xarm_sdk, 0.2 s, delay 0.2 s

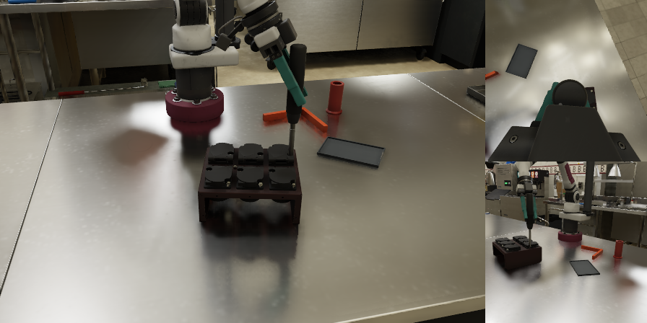R 471 146 221, 22 45 -87, 91 -41 2, 30. Camera 1201 -133 531, -84 19 -51, 22 98 1
arm.set_servo_cartesian([471.2, 145.9, 220.8, 178.8, -29.9, 66.5])
arm.set_gripper_position(320)

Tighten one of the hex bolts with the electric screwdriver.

arm.set_servo_cartesian([470.2, 145.7, 216.5, 178.8, -29.9, 66.5])
arm.set_gripper_position(6)
